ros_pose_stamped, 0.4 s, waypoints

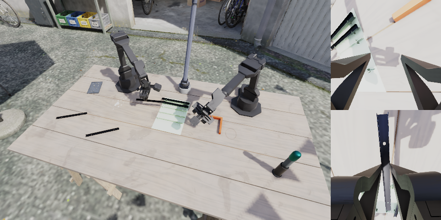R 263 -217 841, 0 0 -100, -99 -14 0, 14. L 320 159 831, -34 -30 -89, 41 81 -43, 55. Camera 1066 196 1683, -64 -22 -73, -29 96 -3
right_pose: {position: {x: 0.2627, y: -0.2173, z: 0.8408}, orientation: {x: -0.754, y: 0.657, z: 0.001, w: 0.000}}
right_gripper: {position: 0.0136}
left_pose: {position: {x: 0.3198, y: 0.1591, z: 0.8313}, orientation: {x: -0.244, y: -0.941, z: 0.194, w: 0.131}}
left_gripper: {position: 0.0555}

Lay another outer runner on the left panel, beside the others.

right_pose: {position: {x: 0.2520, y: -0.1324, z: 0.8444}, orientation: {x: -0.723, y: 0.691, z: 0.000, w: 0.001}}
right_gripper: {position: 0.0112}
left_pose: {position: {x: 0.3534, y: 0.2408, z: 0.8486}, orientation: {x: 0.061, y: -0.936, z: 0.306, w: 0.161}}
